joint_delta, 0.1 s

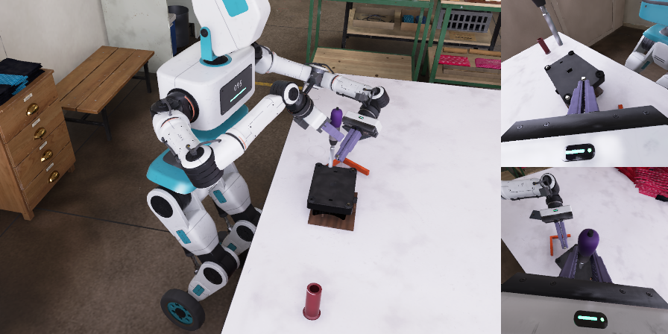R joints 97 41 -73 114 -93 65 -157, 487 -8 1068, 41 58 -71, 81 -58 -1, 29. L joints 53 44 -48 81 -61 84 -84, 474 120 894, -19 -83 -52, -95 28 -11, 4. Torso joints 299. Base. Camera 853 -1211 1883, -38 70 -61, 88 48 0

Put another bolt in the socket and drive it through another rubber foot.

R500501501501500500500471 L465472511533515407571497 B500500500
